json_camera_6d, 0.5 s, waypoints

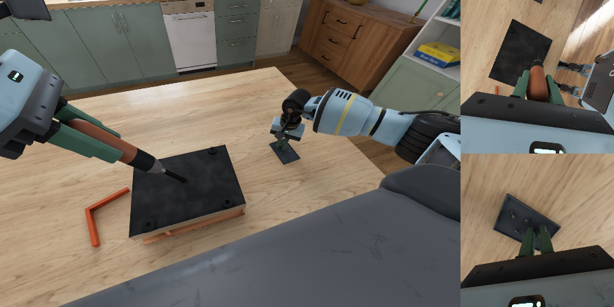R 210 -32 692, 0 60 80, -92 -30 23, 12. L -178 -13 246, 42 43 80, 46 66 -59, 32. Base. Head -18 53. Camera 553, 0 -60 -80
{"right": {"position": [0.210, -0.032, 0.692], "rotation": [-0.383, 0.738, -0.556, -0.924, -0.303, 0.234], "gripper": 0.012}, "left": {"position": [-0.178, -0.013, 0.246], "rotation": [0.784, -0.616, -0.080, 0.459, 0.662, -0.593], "gripper": 0.032}, "base": [0.000, 0.000, 0.000], "head": [-0.321, 0.924]}

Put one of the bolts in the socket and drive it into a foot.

{"right": {"position": [0.210, -0.028, 0.696], "rotation": [-0.385, 0.737, -0.555, -0.923, -0.305, 0.235], "gripper": 0.012}, "left": {"position": [-0.179, -0.013, 0.246], "rotation": [0.790, -0.608, -0.076, 0.453, 0.663, -0.596], "gripper": 0.000}, "base": [0.000, 0.000, 0.000], "head": [-0.318, 0.925]}
